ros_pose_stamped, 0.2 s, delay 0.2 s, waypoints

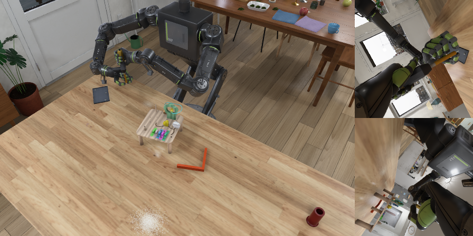R 453 -89 916, 37 92 -11, -93 38 1, 2, tips 17 34 106, 18 59 108, 7 43 72, -10 41 64, -21 40 58. L 491 -129 1055, 73 -61 -30, 66 75 8, 0, tips 65 -96 79, 21 -31 73, 5 -28 61, -11 -28 56, -27 -35 65. Base. Camera 1253 895 1890, -55 -43 -71, -60 80 -2
right_pose: {position: {x: 0.4528, y: -0.0892, z: 0.9158}, orientation: {x: -0.413, y: 0.621, z: 0.377, w: 0.549}}
right_gripper: {position: 0.0020}
right_thumb: {thumb_x: 0.0172, thumb_y: 0.0344, thumb_z: 0.1063}
right_index: {index_x: 0.0181, index_y: 0.0594, index_z: 0.1079}
right_middle: {middle_x: 0.0067, middle_y: 0.0433, middle_z: 0.0723}
right_ring: {ring_x: -0.0096, ring_y: 0.0409, ring_z: 0.0642}
right_little: {little_x: -0.0214, little_y: 0.0402, little_z: 0.0583}
left_pose: {position: {x: 0.4914, y: -0.1293, z: 1.0545}, orientation: {x: 0.305, y: 0.746, z: -0.179, w: 0.564}}
left_gripper: {position: 0.0000}
left_thumb: {thumb_x: 0.0651, thumb_y: -0.0957, thumb_z: 0.0789}
left_index: {index_x: 0.0209, index_y: -0.0308, index_z: 0.0734}
left_middle: {middle_x: 0.0053, middle_y: -0.0282, middle_z: 0.0613}
left_ring: {ring_x: -0.0114, ring_y: -0.0275, ring_z: 0.0557}
left_little: {little_x: -0.0272, little_y: -0.0348, little_z: 0.0648}
base: {forward: 0.0000, left: 0.0000, turn_left: 0.000}

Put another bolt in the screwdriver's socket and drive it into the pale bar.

right_pose: {position: {x: 0.4506, y: -0.0947, z: 0.9136}, orientation: {x: -0.413, y: 0.621, z: 0.377, w: 0.549}}
right_gripper: {position: 0.0006}
right_thumb: {thumb_x: 0.0173, thumb_y: 0.0344, thumb_z: 0.1068}
right_index: {index_x: 0.0179, index_y: 0.0589, index_z: 0.1079}
right_middle: {middle_x: 0.0066, middle_y: 0.0430, middle_z: 0.0739}
right_ring: {ring_x: -0.0096, ring_y: 0.0399, ring_z: 0.0662}
right_little: {little_x: -0.0214, little_y: 0.0392, little_z: 0.0587}
left_pose: {position: {x: 0.4909, y: -0.1295, z: 1.0551}, orientation: {x: 0.307, y: 0.746, z: -0.180, w: 0.562}}
left_thumb: {thumb_x: 0.0635, thumb_y: -0.0960, thumb_z: 0.0795}
left_index: {index_x: 0.0213, index_y: -0.0314, index_z: 0.0698}
left_middle: {middle_x: 0.0052, middle_y: -0.0296, middle_z: 0.0596}
left_ring: {ring_x: -0.0118, ring_y: -0.0285, ring_z: 0.0522}
left_little: {little_x: -0.0273, little_y: -0.0355, little_z: 0.0630}
base: {forward: 0.0000, left: -0.0003, turn_left: 0.000}
